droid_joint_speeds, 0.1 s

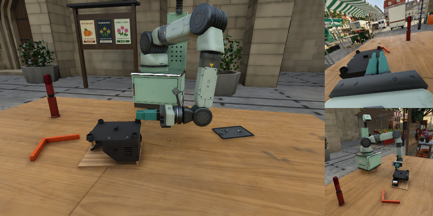R joints -48 75 -9 104 -59 84 -6, 373 16 126, 25 -97 1, -97 -25 0, 8. Camera 934 229 353, -92 -21 -32, -22 97 0

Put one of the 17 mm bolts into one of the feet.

[0.01, 0.03, 0.00, -0.03, 0.00, 0.00, 0.00, 1.00]
